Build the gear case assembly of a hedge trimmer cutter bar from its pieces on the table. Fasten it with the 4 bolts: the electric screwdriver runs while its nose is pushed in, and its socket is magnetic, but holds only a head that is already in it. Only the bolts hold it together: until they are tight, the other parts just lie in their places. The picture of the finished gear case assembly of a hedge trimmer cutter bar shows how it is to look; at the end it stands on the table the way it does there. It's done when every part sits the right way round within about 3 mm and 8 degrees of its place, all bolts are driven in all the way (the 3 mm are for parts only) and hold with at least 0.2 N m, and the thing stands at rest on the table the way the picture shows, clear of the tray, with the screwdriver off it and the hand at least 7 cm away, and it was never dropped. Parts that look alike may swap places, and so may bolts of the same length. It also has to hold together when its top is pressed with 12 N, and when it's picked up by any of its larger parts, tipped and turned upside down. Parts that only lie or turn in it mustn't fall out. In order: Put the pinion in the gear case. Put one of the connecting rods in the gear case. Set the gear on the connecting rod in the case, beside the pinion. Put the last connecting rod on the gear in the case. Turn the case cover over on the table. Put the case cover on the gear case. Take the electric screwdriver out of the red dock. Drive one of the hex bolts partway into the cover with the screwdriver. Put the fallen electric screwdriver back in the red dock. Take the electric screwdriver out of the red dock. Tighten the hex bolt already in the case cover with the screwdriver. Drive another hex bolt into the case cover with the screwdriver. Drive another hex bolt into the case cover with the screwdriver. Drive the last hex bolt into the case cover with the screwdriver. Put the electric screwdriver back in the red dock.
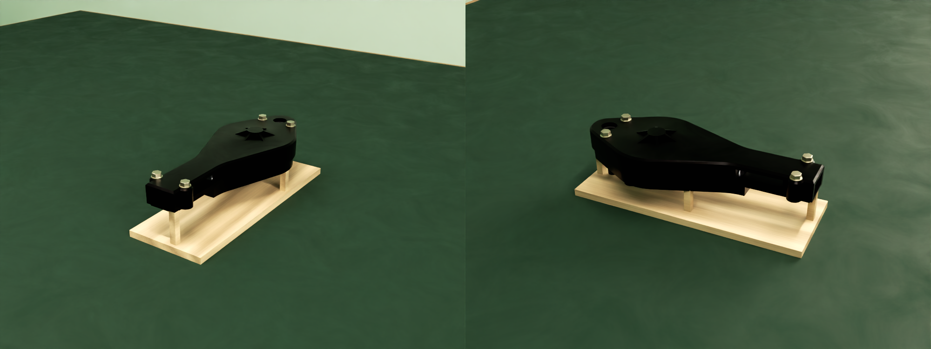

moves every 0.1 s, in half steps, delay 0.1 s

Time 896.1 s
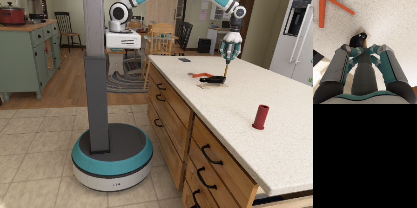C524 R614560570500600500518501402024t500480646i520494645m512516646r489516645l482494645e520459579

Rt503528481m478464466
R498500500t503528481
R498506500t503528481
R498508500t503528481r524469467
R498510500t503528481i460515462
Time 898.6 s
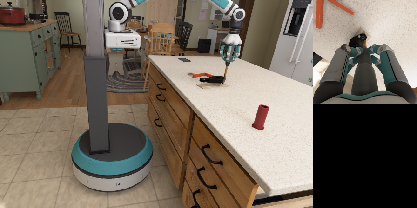C524 R614563570500600500518500402024t500480646i520494645m512516646r489516645l482494645e521461579

Ri473509483m483477482l526508483
R496522500i474509483r516478483l525508483
hold
Rt500519489m484477483
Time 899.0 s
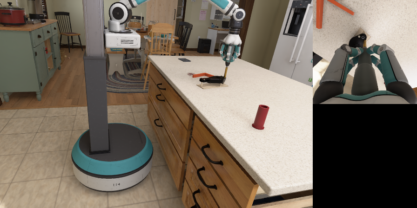C524 R614563570500600500518500402024t500480646i520493645m511517646r489516645l482494645e521461579

Ri474509484l525507484
hold
R496522500m484478483l524507484
Rr515478484
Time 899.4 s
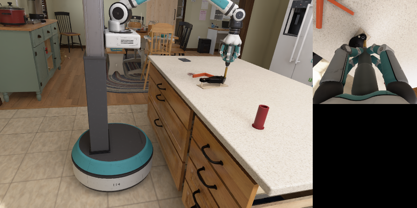C524 R614563570500600500518500402024t500480646i520493645m512516646r489516645l482494645e521461579

hold
Ri475509484
hold
hold
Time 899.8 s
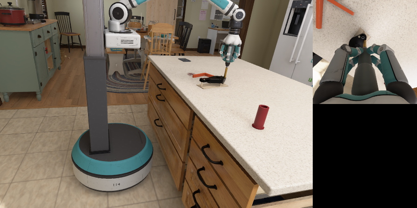C524 R614564570500600500518500402024t500480646i520493645m512517646r489516645l482494645e521461579

R496522498
hold
hold
hold
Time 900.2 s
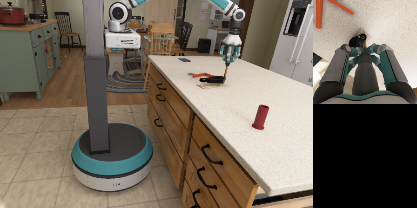C524 R614564570500600500519500402025t500479646i518488645m517512645r496519644l481502644e521461579

Rl524499486
Rr507475485
R496522500
hold
